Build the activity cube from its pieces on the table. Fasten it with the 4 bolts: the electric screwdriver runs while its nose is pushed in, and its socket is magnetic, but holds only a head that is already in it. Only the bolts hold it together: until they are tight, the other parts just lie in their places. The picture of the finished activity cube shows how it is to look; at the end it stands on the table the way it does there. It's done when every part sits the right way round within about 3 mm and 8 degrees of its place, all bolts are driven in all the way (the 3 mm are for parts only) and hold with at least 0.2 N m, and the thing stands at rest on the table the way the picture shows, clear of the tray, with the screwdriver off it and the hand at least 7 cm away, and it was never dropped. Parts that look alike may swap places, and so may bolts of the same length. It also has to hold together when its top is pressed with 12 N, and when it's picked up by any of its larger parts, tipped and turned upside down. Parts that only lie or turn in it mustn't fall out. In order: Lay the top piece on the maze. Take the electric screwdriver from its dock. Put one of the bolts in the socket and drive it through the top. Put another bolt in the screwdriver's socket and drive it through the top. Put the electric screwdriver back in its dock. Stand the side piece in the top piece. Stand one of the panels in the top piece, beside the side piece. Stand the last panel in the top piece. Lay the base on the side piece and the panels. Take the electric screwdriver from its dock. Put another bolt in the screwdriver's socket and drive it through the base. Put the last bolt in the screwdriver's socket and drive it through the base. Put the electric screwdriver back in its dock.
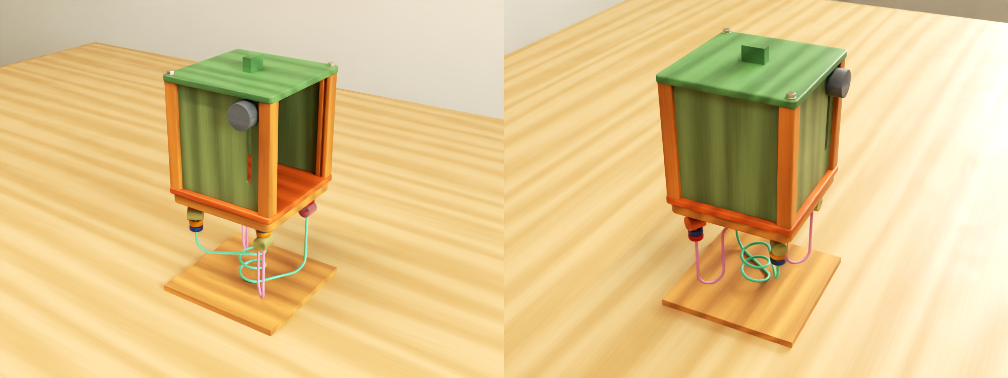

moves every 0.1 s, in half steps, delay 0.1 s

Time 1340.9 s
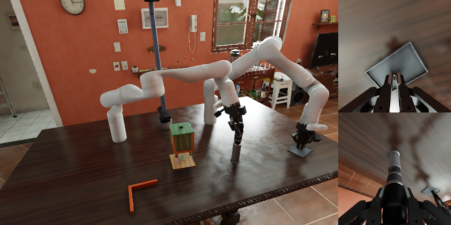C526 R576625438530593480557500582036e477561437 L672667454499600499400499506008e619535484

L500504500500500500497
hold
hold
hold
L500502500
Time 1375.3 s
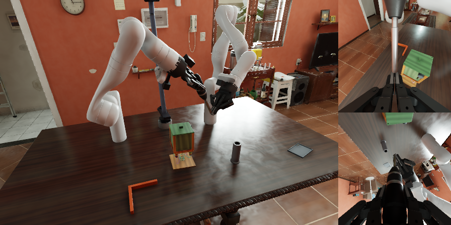C526 R524559423569565532483472595036e432576406 L543596440439560448437502577003e578495537

hold
hold
hold
hold
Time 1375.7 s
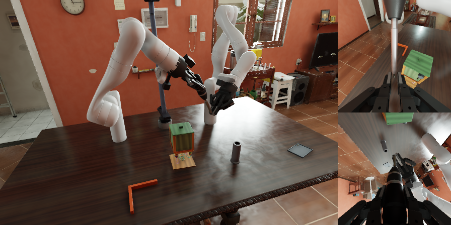C526 R524559423569565532483472595036e432576406 L543596440438559448437502577012e578495537

L507496506
L517490514
R499498503499502503500 L525486528500502500500
R498500505497506508500e493480503 L524484540501506502500
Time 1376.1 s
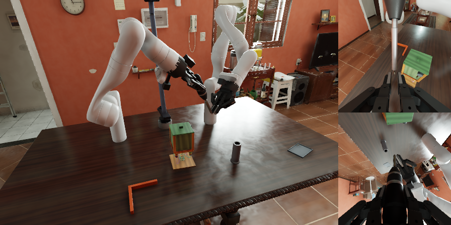C526 R524559423569565532483472595036e432576405 L545595442439559448437502577012e578495538

R496502511493510514500e483456507 L495500539500516504500
R493506514489514520500e478436514 L451524532498530505500
R491508519485520526500e480416524 L416540528497538508500
R488508523481524532500e492400536 L406540525496538511500
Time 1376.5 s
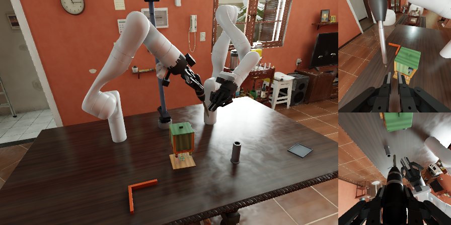C526 R523561425563574522494476597036e429568407 L541597449430557458449501586012e579495538

R485508526480526535500e496390550 L410538524496534511500
R485510526480528535500e498386560 L413538520495532509500
R486514523482526530500e498402560 L431536512496524506500
R489520520484520524500e502426549 L452538506498514505500
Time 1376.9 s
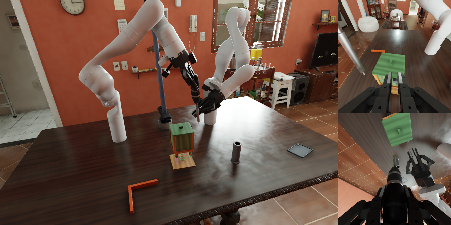C526 R521563431545589499518492598036e428546417 L522605454418551474471502596012e589500522

R494528511491512515500 L472536501
R498530505496504506500 L482532499500502500500
R497522499 L492522497
L497516497
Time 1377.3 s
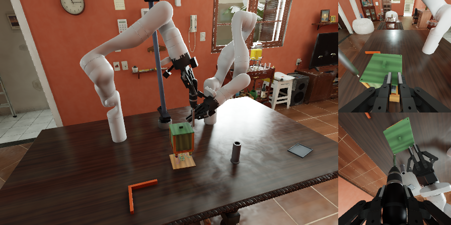C526 R520569433536593491525500597036e429537423 L516612454416549478475502597012e594505511

R498498501 L500514500
L501514502
L502510499
hold
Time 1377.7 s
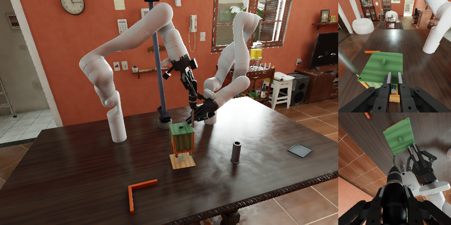C526 R519569433536593491525499597036e428538422 L516614454416549477475502597012e595506508

hold
hold
hold
hold
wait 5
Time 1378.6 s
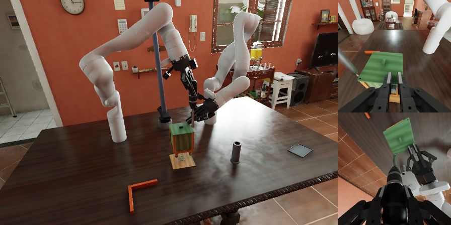C526 R519569433536593491525499597036e428538422 L516614454416549478475502597012e596507508

hold
hold
hold
hold
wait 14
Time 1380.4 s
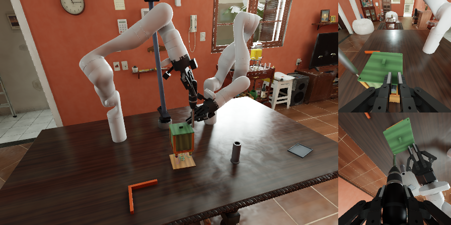C526 R519569433536593491525499597036e428538422 L516614454416549478475502597012e596507508

hold
hold
hold
hold
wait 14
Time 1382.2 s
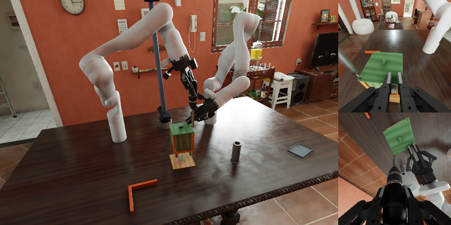C526 R519569433536593491525499597036e428538422 L516614454416549478475502597012e596507508

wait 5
R500500500
R500504500
R500508500
R500506500
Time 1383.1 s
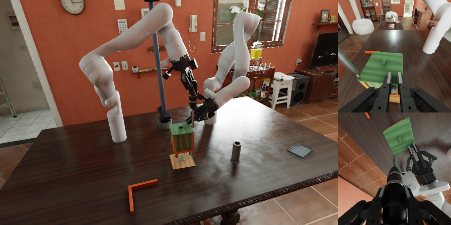C526 R519570433536593491525500597036e428538422 L516614454416549478475502597012e596507508

R500504500
R502504499
R502506499
R500506500
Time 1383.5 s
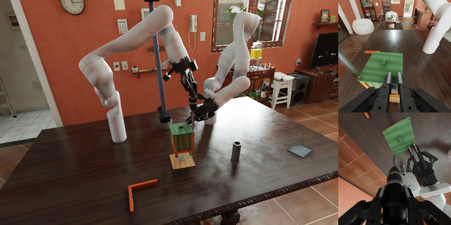C526 R520571433536593491525500597036e428539421 L516614454416549478475502597012e596507508

R498504501
hold
hold
hold
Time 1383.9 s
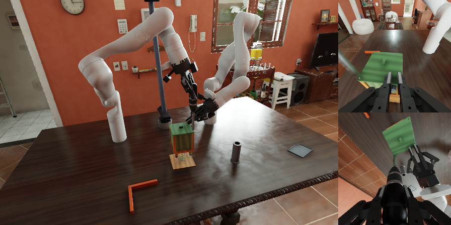C526 R520573433536593491525499597036e427540421 L516614454416549478475502597012e596507508

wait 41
R500502500
R500508500
R500512500
R498512501
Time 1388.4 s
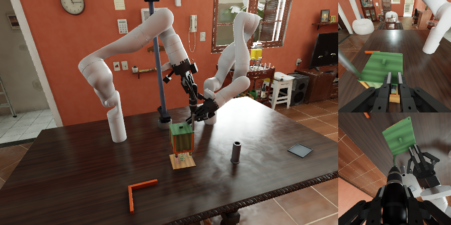C526 R520574433536593491525500597036e427540421 L516614454416549478475502597012e596507508

R498512501
R499514498
R501512497
R501512497
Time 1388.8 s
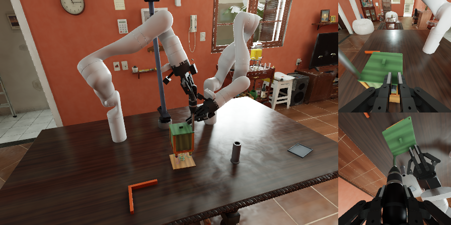C526 R519575433536593491525500597036e427540420 L516614454416549477475502597012e596507508

R500514500
hold
R500514500
hold
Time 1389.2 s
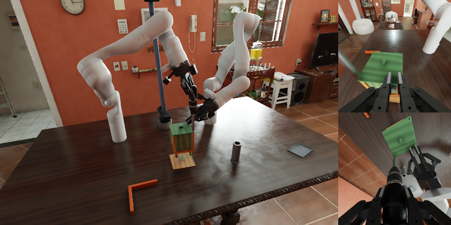C526 R519575434536593490525500597036e427540420 L516614454416549477475502597012e596507508

R501514497
R499516498
hold
R501518497
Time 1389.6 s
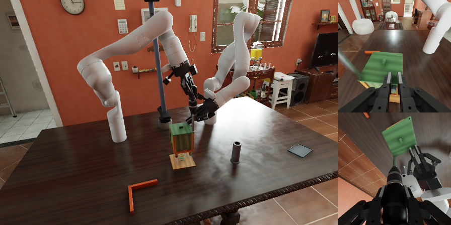C526 R519575433536593491525500597036e426541420 L516614454416549477475502597012e596507508

R501518497
hold
hold
hold
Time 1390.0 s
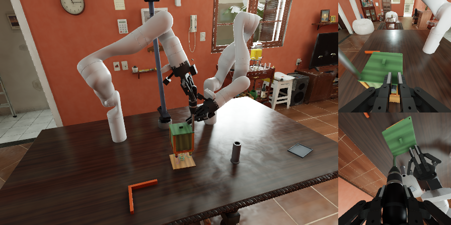C526 R519575433536593491525500597036e426541420 L516614454416549477475502597012e596507508

hold
hold
hold
hold
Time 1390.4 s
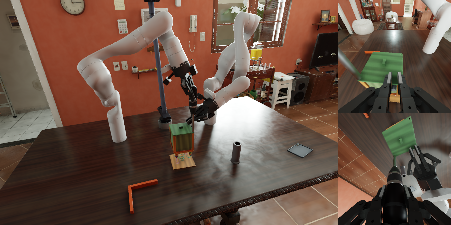C526 R519576433536593491525500597036e426541420 L516614454416549477475502597012e596507508

hold
hold
hold
hold
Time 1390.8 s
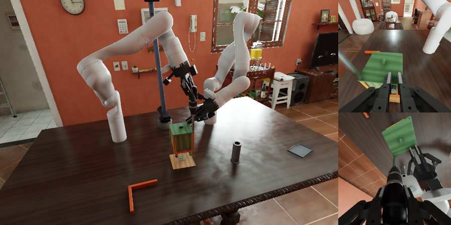C526 R519576433536593491525500597036e426541420 L516614454416549477475502597012e596507508

hold
hold
hold
hold
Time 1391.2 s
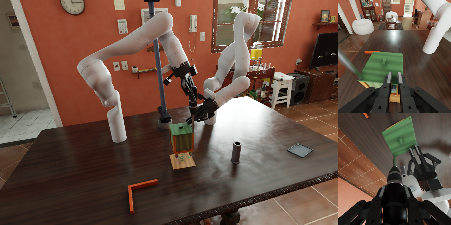C526 R519576433536593491525500597036e426541420 L516614454416549477475502597012e596507508

hold
hold
hold
hold
